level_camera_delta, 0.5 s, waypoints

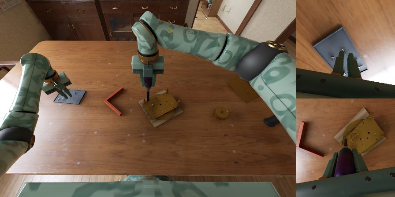R 0 364 334, 0 100 -1, 100 0 -2, 34. L -433 496 367, 0 100 0, -78 0 -63, 11. Base. Head 0 55. Camera 533, 0 82 57, 100 0 0

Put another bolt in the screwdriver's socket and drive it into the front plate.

R500503500500500500466 L499500508500422501500
